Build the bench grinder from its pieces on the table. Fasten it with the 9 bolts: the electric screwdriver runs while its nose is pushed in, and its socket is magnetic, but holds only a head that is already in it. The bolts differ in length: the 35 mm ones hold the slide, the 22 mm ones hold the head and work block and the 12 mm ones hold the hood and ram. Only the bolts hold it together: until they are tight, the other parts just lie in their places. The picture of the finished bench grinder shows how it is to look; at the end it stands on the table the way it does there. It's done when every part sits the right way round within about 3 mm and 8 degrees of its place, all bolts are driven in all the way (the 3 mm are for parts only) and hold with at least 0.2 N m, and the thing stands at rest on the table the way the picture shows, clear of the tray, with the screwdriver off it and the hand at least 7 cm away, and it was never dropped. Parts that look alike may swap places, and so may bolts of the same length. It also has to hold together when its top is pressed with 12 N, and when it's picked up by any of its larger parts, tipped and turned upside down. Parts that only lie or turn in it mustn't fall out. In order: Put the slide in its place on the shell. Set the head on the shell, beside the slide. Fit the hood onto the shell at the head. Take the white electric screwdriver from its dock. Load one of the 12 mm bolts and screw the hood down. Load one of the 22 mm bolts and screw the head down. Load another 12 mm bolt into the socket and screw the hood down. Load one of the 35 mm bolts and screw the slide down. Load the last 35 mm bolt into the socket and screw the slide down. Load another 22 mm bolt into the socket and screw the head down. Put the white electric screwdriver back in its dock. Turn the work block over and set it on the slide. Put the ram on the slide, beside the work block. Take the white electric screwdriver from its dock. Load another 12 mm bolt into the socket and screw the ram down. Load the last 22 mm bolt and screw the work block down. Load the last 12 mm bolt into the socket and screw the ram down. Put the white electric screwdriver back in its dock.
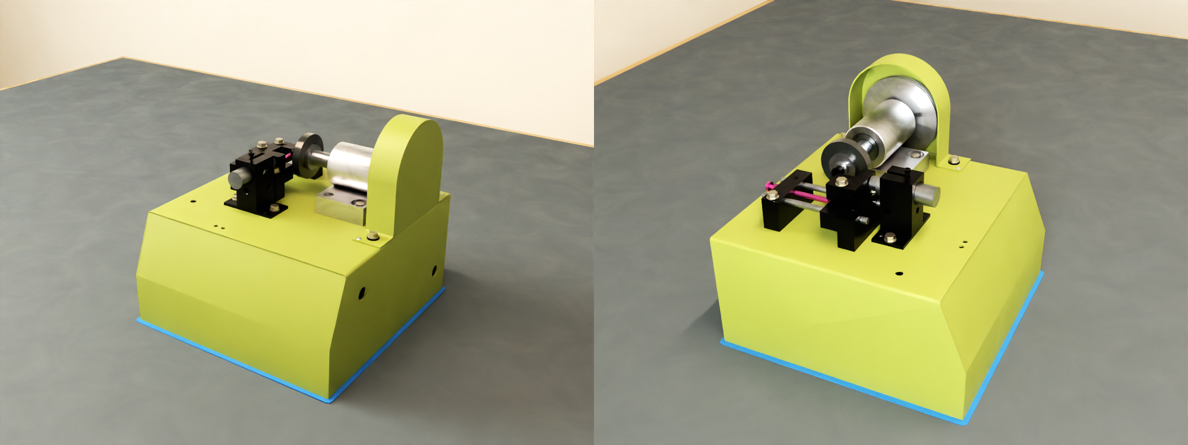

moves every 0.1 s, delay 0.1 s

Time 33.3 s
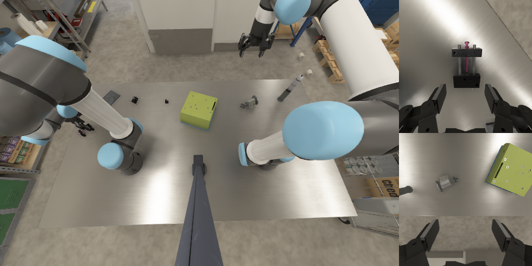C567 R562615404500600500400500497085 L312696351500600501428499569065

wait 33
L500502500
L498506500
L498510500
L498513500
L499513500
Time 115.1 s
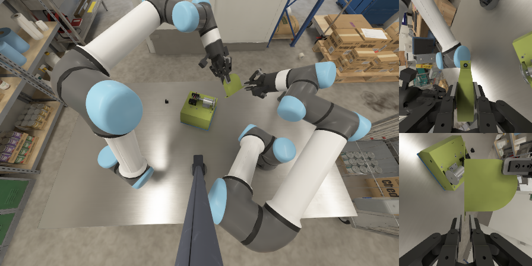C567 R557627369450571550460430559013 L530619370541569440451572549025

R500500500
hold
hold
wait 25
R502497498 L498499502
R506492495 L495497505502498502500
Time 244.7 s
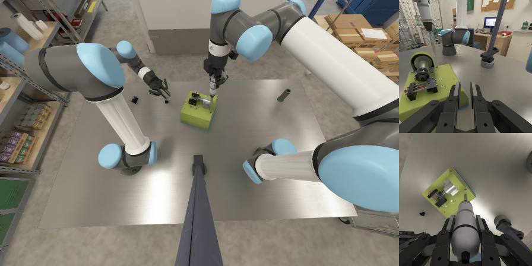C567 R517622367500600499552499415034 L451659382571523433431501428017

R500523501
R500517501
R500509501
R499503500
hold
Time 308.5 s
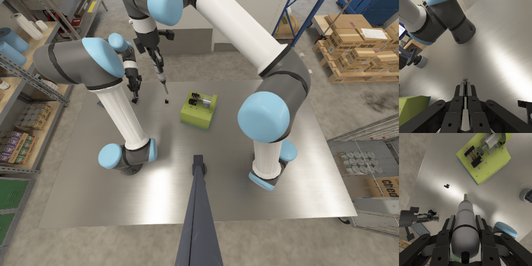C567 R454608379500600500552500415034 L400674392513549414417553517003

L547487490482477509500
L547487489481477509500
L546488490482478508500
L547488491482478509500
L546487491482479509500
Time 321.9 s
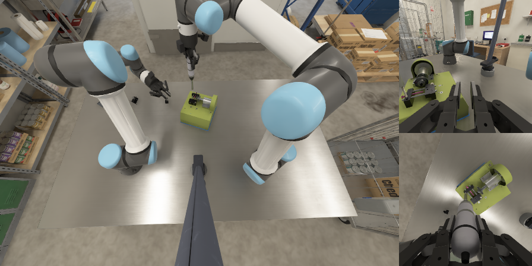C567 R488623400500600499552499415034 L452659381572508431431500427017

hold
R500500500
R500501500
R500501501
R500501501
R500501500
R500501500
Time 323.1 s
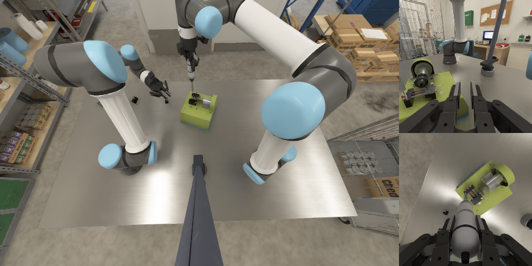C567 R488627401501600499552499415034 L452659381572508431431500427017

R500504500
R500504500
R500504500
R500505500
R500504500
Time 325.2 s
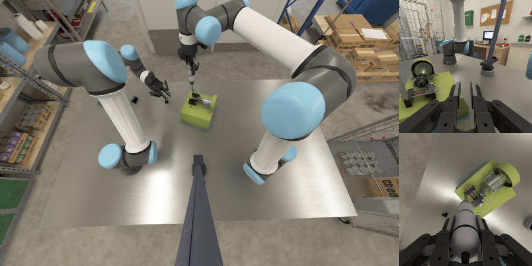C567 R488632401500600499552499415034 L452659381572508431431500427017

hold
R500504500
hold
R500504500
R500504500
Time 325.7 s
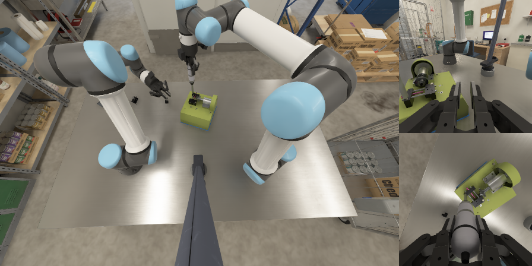C567 R488633401500600499552499415034 L452659381572508431431500427017

hold
R500505500
hold
hold
hold
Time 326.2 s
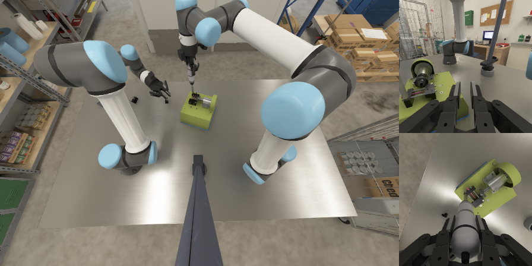C567 R488633401500600499552499415034 L452659381572508431431500427017

hold
R500504500
R500505500
hold
hold
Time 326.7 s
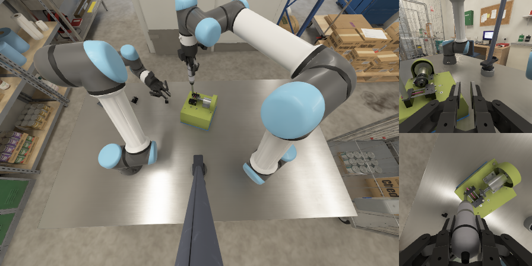C567 R488633401500600499552499415034 L452659381572508431431500427017

hold
hold
R500505500
hold
hold
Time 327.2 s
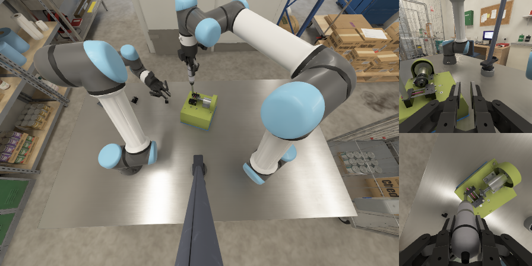C567 R488634401501600499552499415034 L452659381572508431431500427017

hold
hold
R500505500
hold
hold
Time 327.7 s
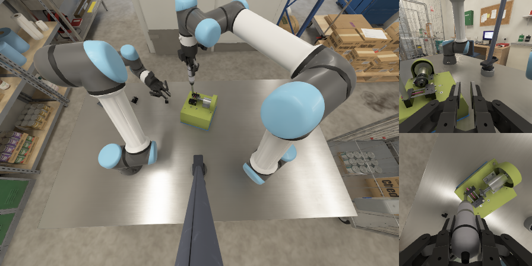C567 R488634401501600499552499415034 L452659381572508431431500427017

hold
hold
R500505500
hold
hold
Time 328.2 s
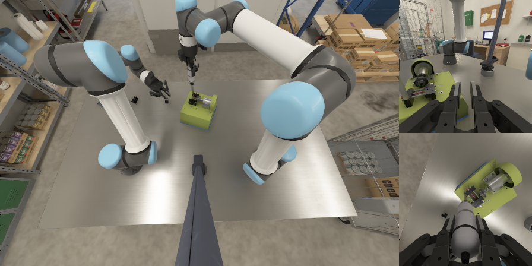C567 R488634401501600499552499415034 L452659381572508431431500427017

hold
hold
R500505500
hold
hold
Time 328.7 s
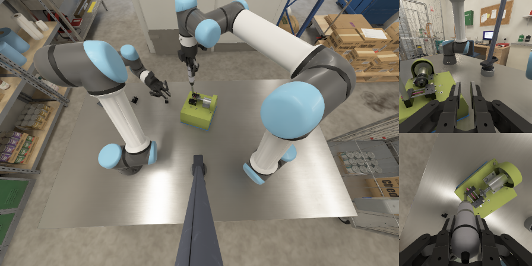C567 R488634401501600499552499415034 L452659381572508431431500427017

hold
hold
hold
hold
R501504500
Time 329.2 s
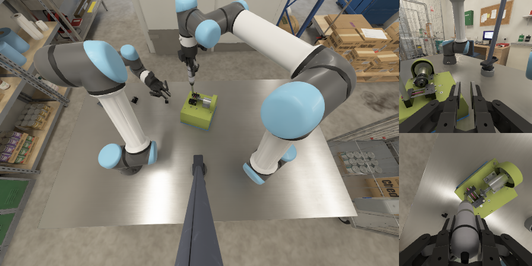C567 R488635401500600499553499415034 L452659381572508431431500427017

hold
hold
R500505500
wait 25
R501503500
R501499500
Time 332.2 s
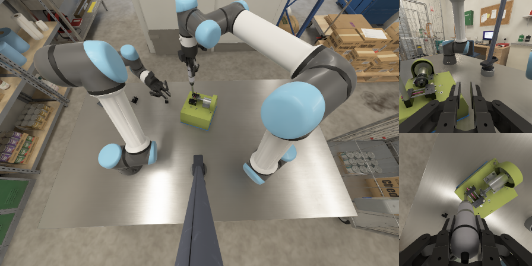C567 R488635401500600499552499415034 L452659381572508431431500427017

R500495500
R500491500
R501489500
hold
R500497500
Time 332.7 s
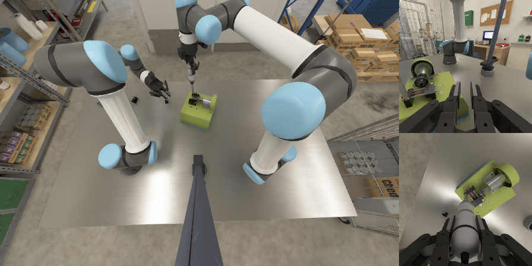C567 R488631401500600499552499415034 L452659381572508431431500427017

hold
hold
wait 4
L500500500500500500496
R500495500 L493502501502501501500
R500488500 L483504502504502503500
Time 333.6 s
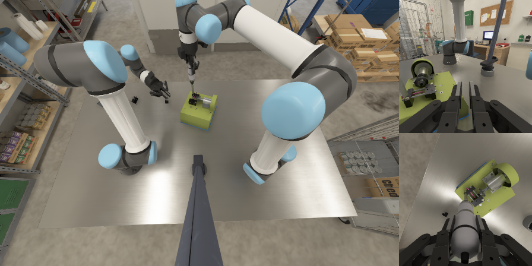C567 R488630401500600499552499415034 L451660381572509431431501428013

R500480500 L470507504507503506500
R500474500 L460510506510505509500
R500473499 L453512508513506510500
R500476499 L449513508514507511500
R500481500 L447513508514507512500
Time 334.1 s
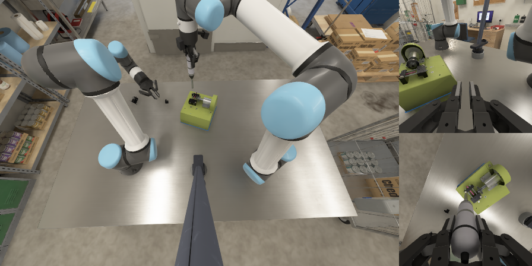C567 R488619400500600499552499415034 L431664384564530430426503433013

R500485501 L448513508513507512500
R500490501 L449513509514507512500
L448513509514508511500
L447513508514508512500
L447514508514507512500
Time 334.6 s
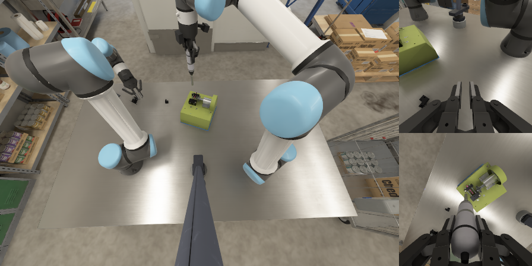C567 R488614401500600499552499415034 L399672389545562435417502445013

L447513509514507512500
L446512509514507512500
L448512508514507512500
L448512508514508512500
L447512508514508512500
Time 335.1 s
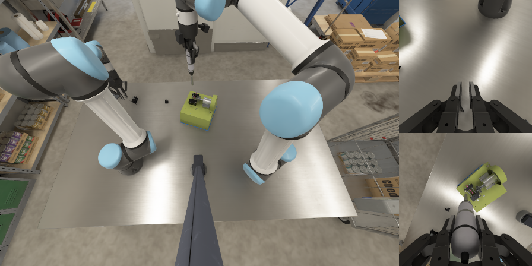C567 R488614401500600499552499415034 L373679394525582448411498454013

L446513508514507512500
L447512508514507512500
L447512508514507513500
L447512509514507513500
L446512509514507512500
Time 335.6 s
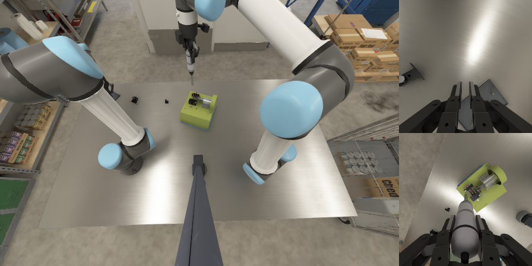C567 R488614401500600499552499415034 L341686399499596471407488464013

L448512509514507512500
L453514508513506511500
L463518506510505509500
L475522504507504507500
L487523503505502504500
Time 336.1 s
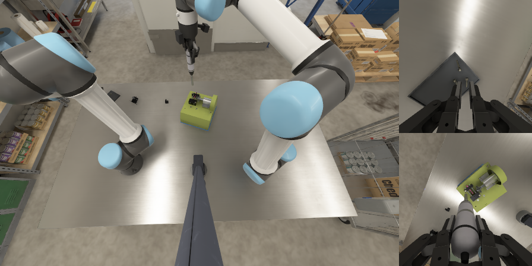C567 R488614401500600499552499415034 L319693402483598490407481470013

L496520502
L499513501
hold
hold
hold
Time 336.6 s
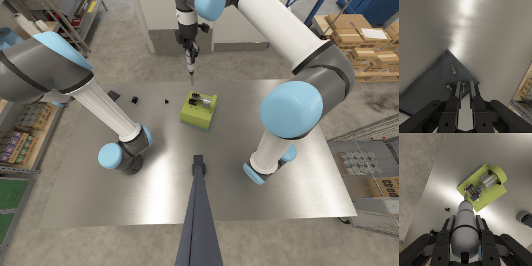C567 R488614401500600499552499415034 L317700403480598494407479470013

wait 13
L500501500500501500500
L500501500500504499500
L500501500500505498500
L500501500500506497500
L500501500500506497500
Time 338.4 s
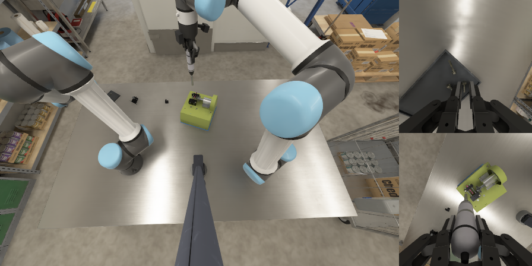C567 R488614401500600499552499415034 L317701403482598495405481476013

L499501500501505497500
L499501500501505497500
L500501500500506497500
L500501500500506497500
L500501500500506497500
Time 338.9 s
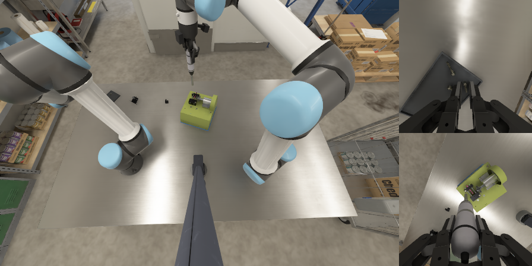C567 R488614401500600499552499415034 L317701403488599497402487487013

L500501500500506497500
L499501500500505497500
L499501500500505497500
L499501500500506497500
L499500500501506497500
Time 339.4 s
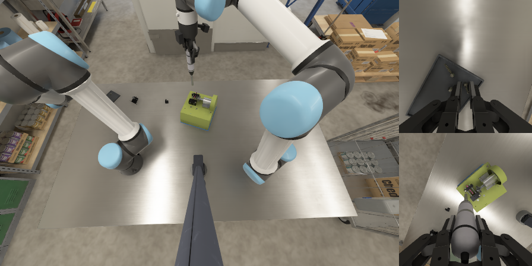C567 R488614401500600499552499415034 L317702403492600498400492497013

L500500500501505497500
L500501501500505497500
L500501500500506497500
L499501500500506497500
L499501500500506497500
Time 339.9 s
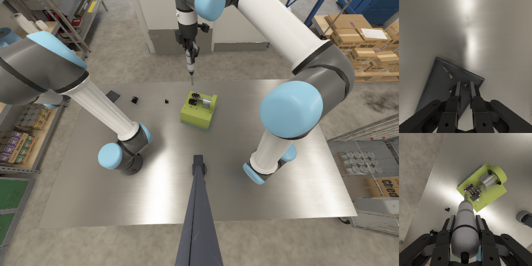C567 R488614401500600499552499415034 L317702403498600499400498508013

L500501500500506497500
L500501500501505497500
L500502500500504497500
L500503500
L500503500500501500500
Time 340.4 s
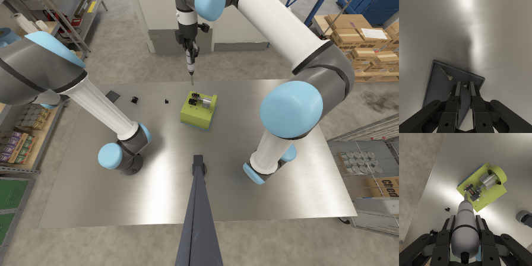C567 R488614401500600499552499415034 L316703403503600499402503517013

L500503500
L500503500
L500503500
L500503500
L500504500
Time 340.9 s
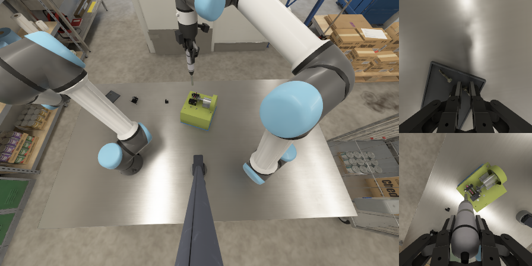C567 R488614401500600499552499415034 L316705403503600499402503518013

hold
L500500500
hold
hold
hold
hold
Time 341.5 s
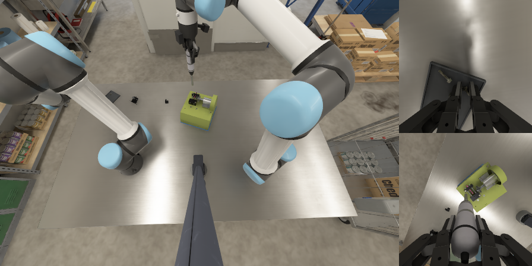C567 R488614401500600499552499415034 L316705403503600499402503518013

L500500500500500500495
hold
L500500500500500500497
hold
hold
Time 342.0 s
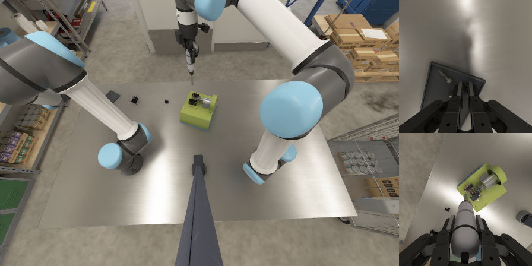C567 R488614401500600499552499415034 L316705403503600499402503518008

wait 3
L501499501
L502495502500502500500
L505491505500505500500
L510493511500510500500
L514498516500513500500
L514502516500514500500
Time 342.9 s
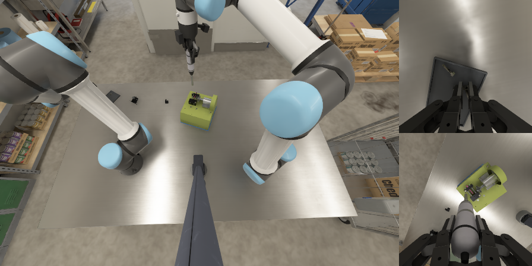C567 R488614401500600499552499415034 L319702406503600499403503526008

L512503514500513500500
L507505509500508500500
L503507503
L501506500
hold
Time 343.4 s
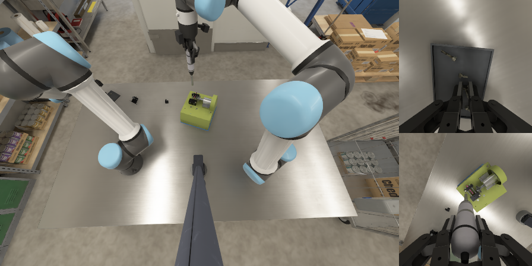C567 R488614401500600499552499415034 L324705412502600498409503542008

L500500500
hold
hold
L500500500500500500507
hold
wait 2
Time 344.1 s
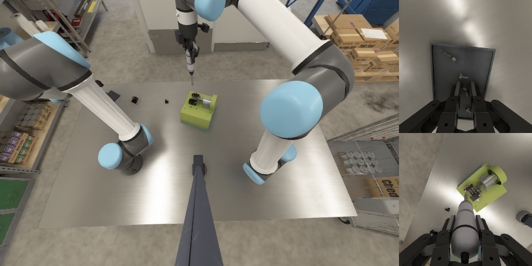C567 R488614401500600499552499415034 L324705412502600499409503542015

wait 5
L500499500
L500494501500498500500
L500487502500495500500
L500489504500489501500
L500496506500482501494
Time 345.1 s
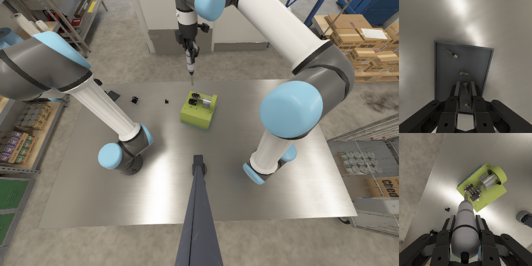C567 R488614401500600499552499415034 L324702412502600499407502537015

L500500507500480501500
L500500506501482502500
L501500505501485502500
L500500503500489501500
L499500502500494500500
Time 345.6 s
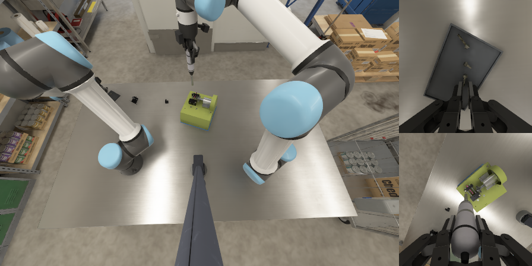C567 R488614401500600499552499415034 L324701415499600500400499505008

hold
hold
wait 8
L501501500500503500500
L501502500500505499500
L501502499500505498500
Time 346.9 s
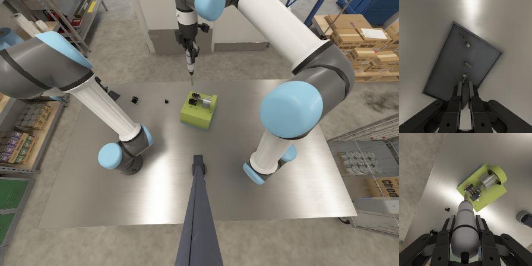C567 R488614401500600499552499415034 L324701416500600500400500504008

L501501499500505499500
L501501500500505499500
L501502500499505498500
L501502500499505498500
L501502500500504499500
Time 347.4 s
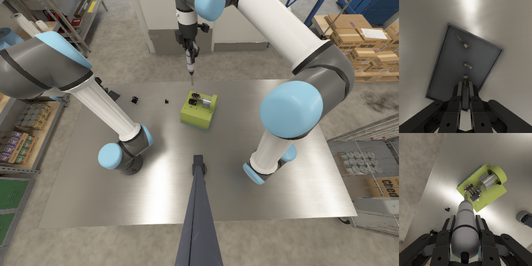C567 R488614401500600499552499415034 L325703415503600499401503513008

L500502500
L500503500500501500500
L500504500
L500504500
L500504499
